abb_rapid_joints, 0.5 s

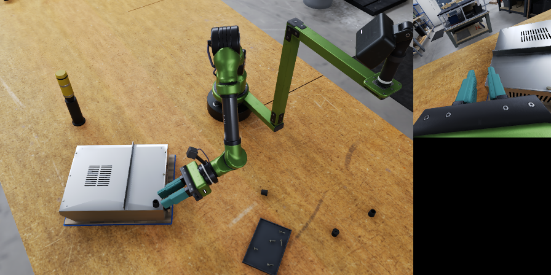R joints -45 39 11 113 -127 79 -47, 428 279 112, 93 -18 -34, -23 -97 -12, 25. Camera 634 804 997, -36 -55 -75, -83 56 -1
MoveAbsJ [-45.3,38.8,11.0,112.5,-127.2,78.5,-46.7], vmax, fine, tool0;
g_MoveTo 25.3;

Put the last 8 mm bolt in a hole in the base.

MoveAbsJ [-43.3,40.2,21.7,96.9,-102.6,80.2,-44.6], vmax, fine, tool0;
g_MoveTo 9.3;
